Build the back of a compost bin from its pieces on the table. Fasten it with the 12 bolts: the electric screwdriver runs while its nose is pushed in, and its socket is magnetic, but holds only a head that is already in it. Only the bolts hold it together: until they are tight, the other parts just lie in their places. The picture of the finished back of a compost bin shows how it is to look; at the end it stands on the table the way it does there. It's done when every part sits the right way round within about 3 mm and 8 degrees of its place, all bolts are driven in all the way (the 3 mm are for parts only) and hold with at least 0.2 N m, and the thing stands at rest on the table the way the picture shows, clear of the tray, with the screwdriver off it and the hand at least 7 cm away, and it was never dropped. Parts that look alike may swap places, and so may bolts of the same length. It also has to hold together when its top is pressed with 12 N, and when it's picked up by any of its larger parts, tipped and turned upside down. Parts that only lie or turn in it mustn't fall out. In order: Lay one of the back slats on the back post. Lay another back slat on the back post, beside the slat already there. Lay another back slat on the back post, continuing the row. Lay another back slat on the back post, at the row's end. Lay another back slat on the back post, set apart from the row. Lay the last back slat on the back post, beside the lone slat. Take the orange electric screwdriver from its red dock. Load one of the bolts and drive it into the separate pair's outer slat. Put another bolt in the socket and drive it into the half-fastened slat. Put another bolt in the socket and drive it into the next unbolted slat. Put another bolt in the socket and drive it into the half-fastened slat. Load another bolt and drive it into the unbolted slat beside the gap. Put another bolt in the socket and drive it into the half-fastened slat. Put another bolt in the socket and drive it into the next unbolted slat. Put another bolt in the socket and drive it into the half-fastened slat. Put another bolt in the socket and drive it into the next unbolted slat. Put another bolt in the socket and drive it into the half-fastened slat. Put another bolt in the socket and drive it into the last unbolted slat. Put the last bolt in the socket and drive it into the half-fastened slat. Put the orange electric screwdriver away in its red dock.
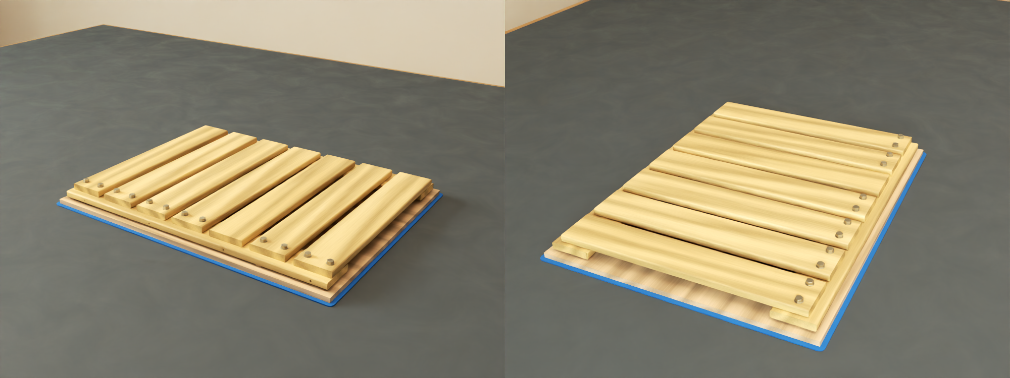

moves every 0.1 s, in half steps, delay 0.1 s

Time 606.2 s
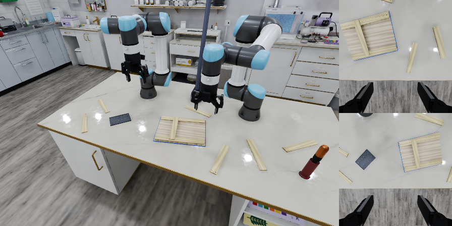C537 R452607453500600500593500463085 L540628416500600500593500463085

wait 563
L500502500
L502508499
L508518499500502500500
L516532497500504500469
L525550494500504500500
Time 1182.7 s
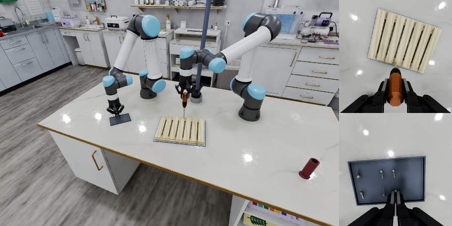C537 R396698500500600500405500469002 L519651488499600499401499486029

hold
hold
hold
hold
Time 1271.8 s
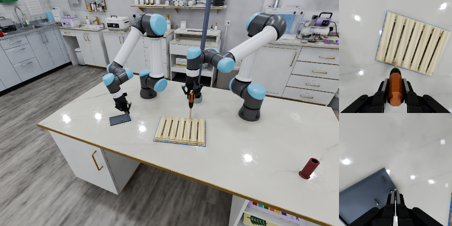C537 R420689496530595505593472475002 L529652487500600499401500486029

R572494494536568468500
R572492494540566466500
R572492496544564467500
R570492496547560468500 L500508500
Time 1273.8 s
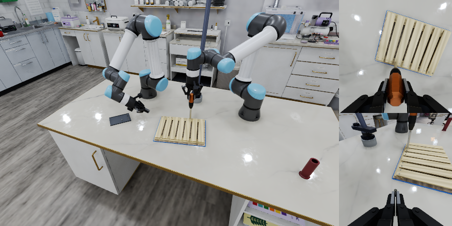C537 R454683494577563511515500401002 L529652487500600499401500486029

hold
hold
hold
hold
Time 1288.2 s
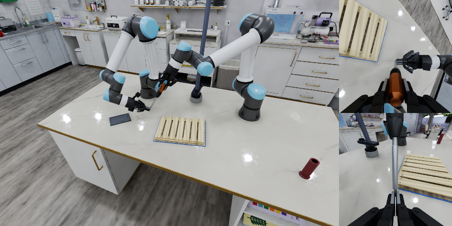C537 R456680495587548512514500401002 L482639499451587491414450487029

R504496501
R504498501
R504500501
R504500501
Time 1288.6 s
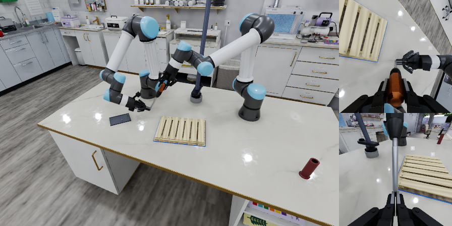C537 R457679495587548512514500401002 L482639499451587491414450487029

R504498501499500504500 L499500498
R502496499498500513500
R500494500496500520500
R500494500497500522500
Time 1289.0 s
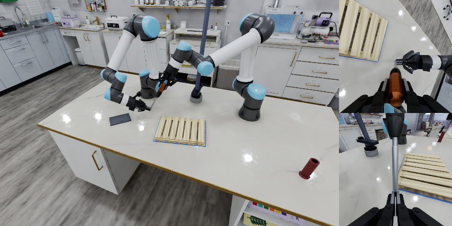C537 R457679495583554512514500401002 L482639499451587491414451487029

R502494499497500518500
R504492501
R505490503
R507490502
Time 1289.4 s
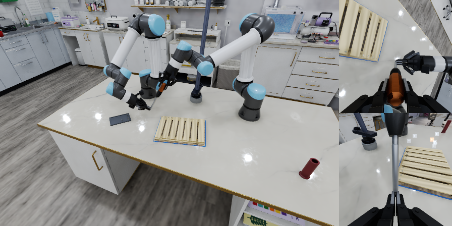C537 R457678495577563511514500401002 L482639499451587491414451487029

R506492500
hold
R502498499
R498502501
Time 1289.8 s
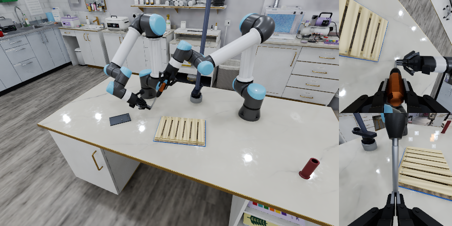C537 R457677495577563511514500401002 L483638499451587491414451487029

R498502501
R500500500
hold
hold
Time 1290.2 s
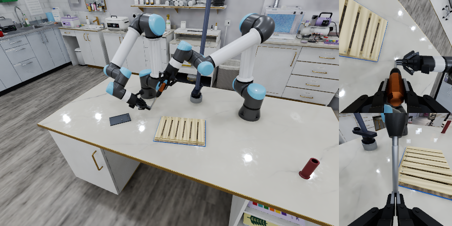C537 R457678495577562511514500401002 L482639499451587491414450487029

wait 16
R500498500
R500500500
R498502501500500500514
R500502500500500500504
hold
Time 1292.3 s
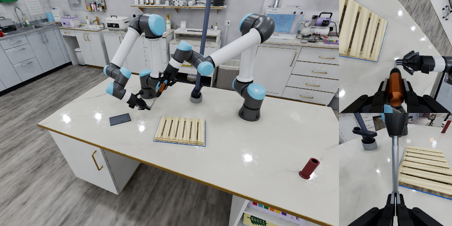C537 R457678496577563511514500401019 L482639499451587491414450487029

hold
R497498499
R493496498
R489492499
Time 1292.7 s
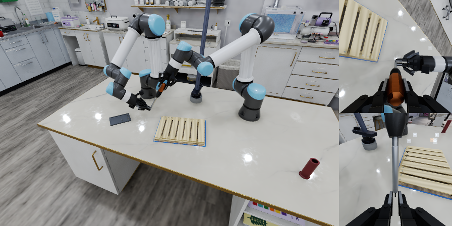C537 R456678495577562511514500401010 L482639499451587491414450487029

R481486500 L503494501
R472482498503502503500 L507488502
R470490499507508510500 L513484500
R468502504514514517500 L520484498501500497500
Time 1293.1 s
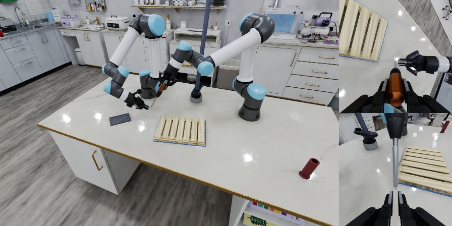C537 R452675495576564510512502401010 L483638499451587491414450487029

R461514510521522525500 L532492494501500491500
R452518513526532536500 L545502490502500487500
R442522516530542543500 L566506483503500482500
R435524519530550547500 L583508478503500476500
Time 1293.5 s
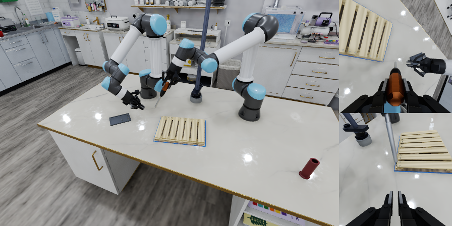C537 R442678497563577508490519402010 L492637497457590493411457487029

R431524520527554550500 L595510476504500472500
R431524520523556552500 L601512474503500470500
R429522522518560551500 L602512472504500467500
R431520522511560549500 L598510473505500469500
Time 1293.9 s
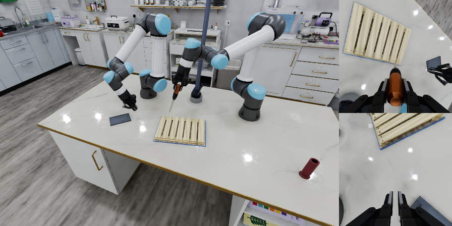C537 R427684502535594504444525421010 L513640492476597495404476486029

R438520518506556544500 L589510476504500472500
R446522515504550539500 L579510477502500474500
R460524513501536529500 L557518482502500480500
R474526510498524521500 L539522490502500487500
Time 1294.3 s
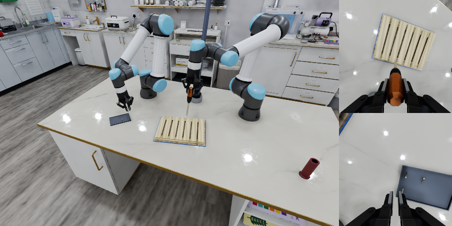C537 R414688506508600501413507451010 L531642487495600498401495486029

R487522506498514513500 L523520495499500492500
R494516502500506506500 L510512497
L502506499
hold
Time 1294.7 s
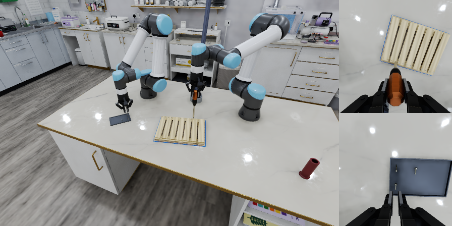C537 R411692507500600500409500459010 L535647486500600499401500486029

hold
hold
hold
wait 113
R500502500500502500500 L500500500
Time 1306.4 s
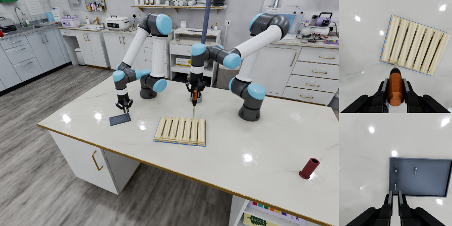C537 R411692507500600500409500459010 L535647486500600499401500486029

R500508500 L500504500
R499514498 L502506499
R499516498500502500500 L502504499
R501516497
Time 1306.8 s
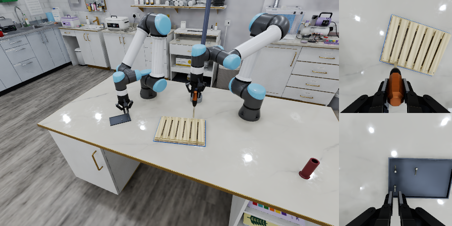C537 R411695506500600500408500460010 L535648486500600499401499486029

R501512497 L501500502
R500510500
R500506500 L500502500
hold
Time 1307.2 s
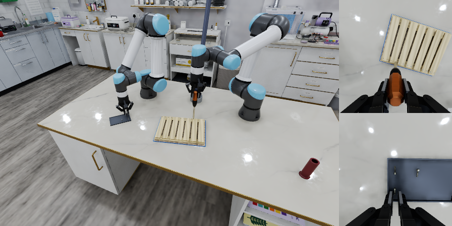C537 R411697506500600500408500461010 L535648486500600498401499486029

L500502500
R500502500
R497502499 L500502500
R495502497 L500504500
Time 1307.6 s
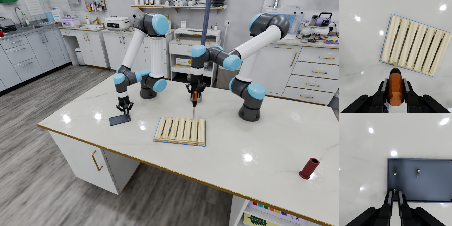C537 R411697506500600500408500461010 L535649486500600499401500486029

R495502497 L500506500
R496502499 L500506500
R497504499 L500504500
R500506500 L500502500
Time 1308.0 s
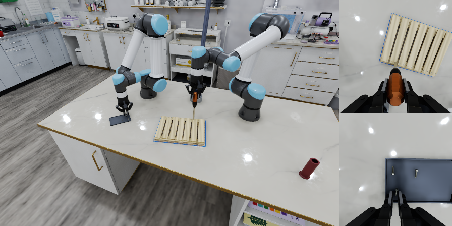C537 R410698506500600500408500461010 L535650486500600499401500486029

hold
hold
hold
hold
R500504500
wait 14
R500504500500500500495
R500504500500500500495 L500502500
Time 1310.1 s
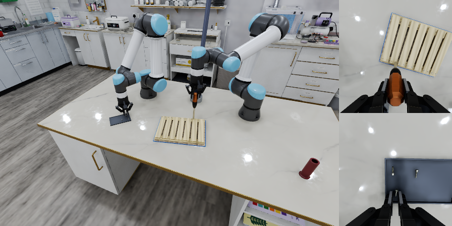C537 R410698506500600500408500461010 L535651486500600499401500486029

R500504500500500500495 L500506500
L500508500
L500510500
R500500500 L500510500
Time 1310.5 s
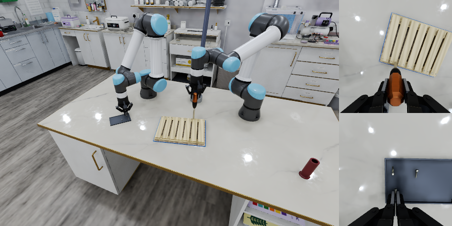C537 R410698506500600500408500461001 L535651486500600499401500486029

R500494500
R500480500
R501466497
R507466496501492496500
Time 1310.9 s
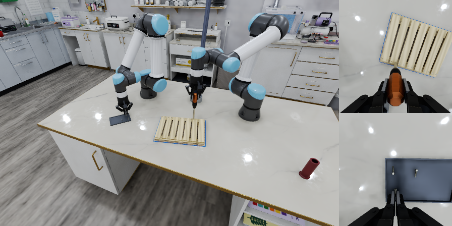C537 R411695506500600500408500461001 L535651486500600499401500486029

R517476495501484489500
R531484492502474480500 L500508500
R544490486502462472500
R556492484497450463500
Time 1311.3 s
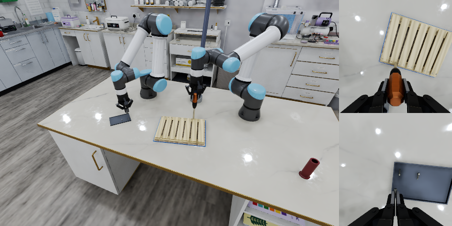C537 R416690504510599501416509447001 L535652486500600499401500486029

R566492483492442456500
R572490481487440454500
R577490480482440449500
R577490479477442448500 L500508500
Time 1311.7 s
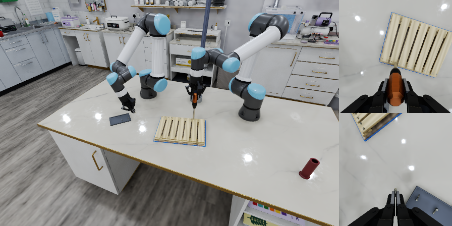C537 R431688500539592505452525416002 L535652486500600499401500486029

R573490479473446448500
R567490479470452451500
R559490481469458455500
R548490487473468462500
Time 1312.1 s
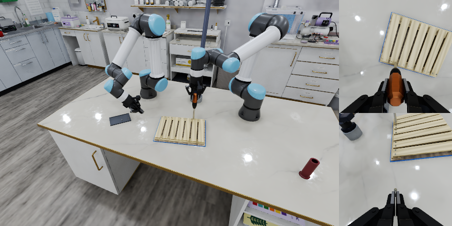C537 R446686496566575509497515401002 L535652486500600499401500486029

R539488492478478471500
R528488495486486481500 L502508499
R516490497493494490500
R508494499
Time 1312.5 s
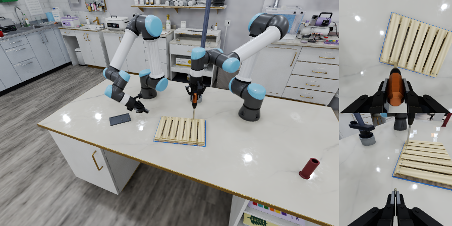C537 R454683494577563511514500401002 L535652486500600499401500486029

R502498499499500498500
R500500500
L500508500
hold
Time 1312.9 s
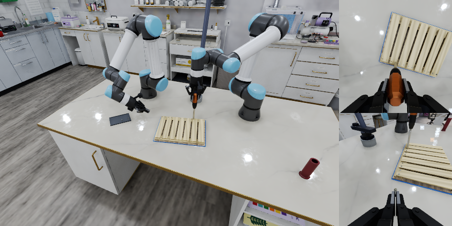C537 R454683494577563511514500401002 L535652486500600499401500486029

hold
hold
hold
hold
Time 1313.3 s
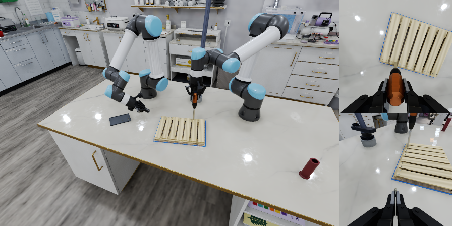C537 R454683494577562511514499401002 L535652486500600499401500486029

hold
L501508502
hold
hold
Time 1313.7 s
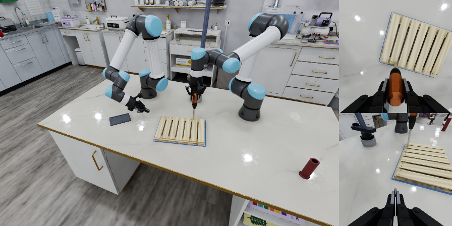C537 R454683494577562511514500401002 L535652486500600499401500486029

hold
hold
L502508499
hold
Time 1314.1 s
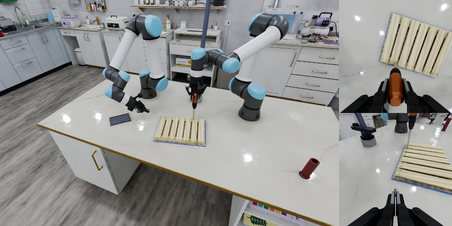C537 R454683494577562511514500401002 L535652486500600499401500486029

hold
L500508500
hold
hold
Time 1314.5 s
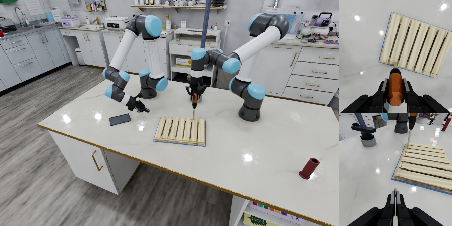C537 R454683494577562511514500401002 L535653486500600499401500486029

hold
hold
hold
hold
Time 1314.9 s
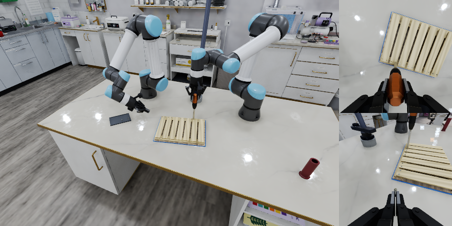C537 R454683494577562511514500401002 L535653486500600499401500486029

hold
hold
L501508502
hold
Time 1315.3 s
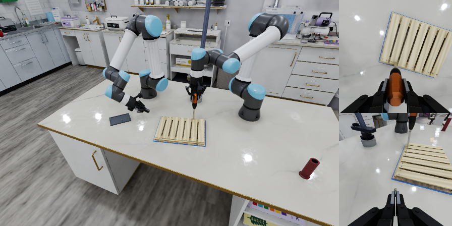C537 R454683494577562511514500401002 L535653486500600499401500486029

hold
hold
hold
hold
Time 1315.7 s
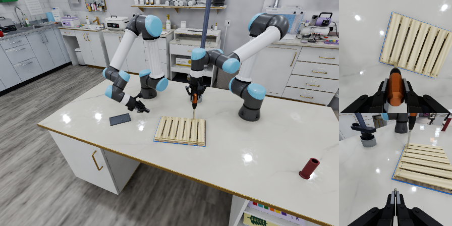C537 R454683494577562511514500401002 L535653486500600498401500485029

hold
hold
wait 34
L500504500
L500500500
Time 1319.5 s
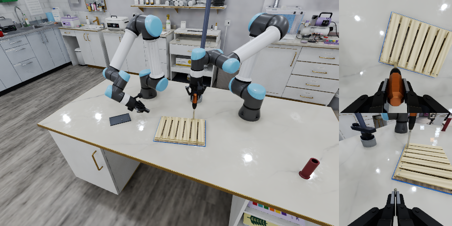C537 R454683494577562511514500401002 L535653486500600499401500486029

L503498501
L503496501
L500496500
L499494498
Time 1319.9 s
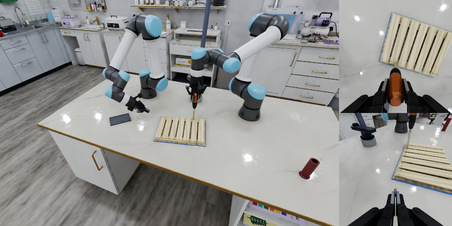C537 R454683494577562511514500401002 L535652486500600498401499486029

L500490500
L498484501
L498480501
L494480502501500502500
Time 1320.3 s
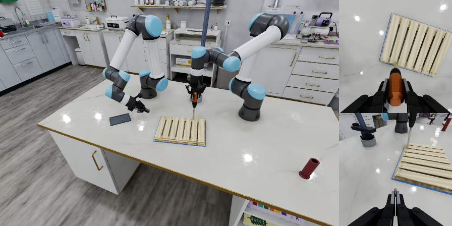C537 R454683494577562511514500401002 L535649486500600499401500486029

L486480502499500504500
L472484505498500507500
L455486510498500513500
L434484517498500520500
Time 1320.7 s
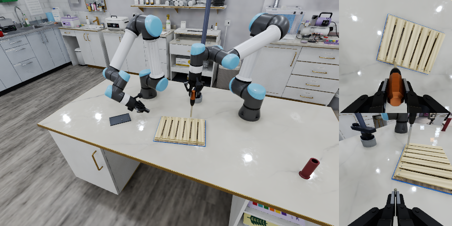C537 R454683494577562511514500401002 L529646487494600498401494486029

L419482522497500524500
L407480525496500528500
L400476528495500531500
L400476528495500531500
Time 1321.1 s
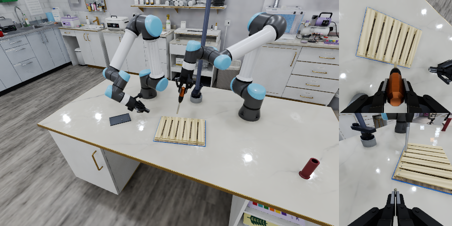C537 R454683494577563511514500401002 L510642493476597494404475486029

L402478527496500533500
L409480525497500530500
L419484522498500526500
L433494515498500520500
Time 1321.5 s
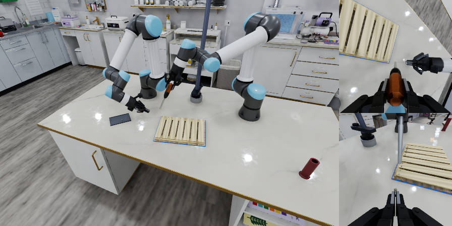C537 R454683494577563511514500401002 L490638498457590492411456487029

L452504509498500513500
L470506503499500509500
L484504501
L494502500
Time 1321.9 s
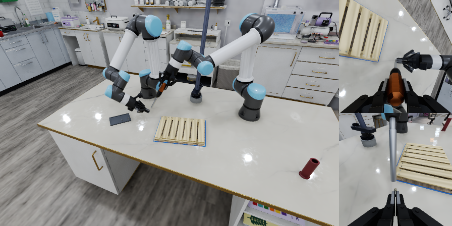C537 R454683494577563511514500401002 L482639499451587491414450487029

hold
hold
hold
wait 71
R500500500501500496500
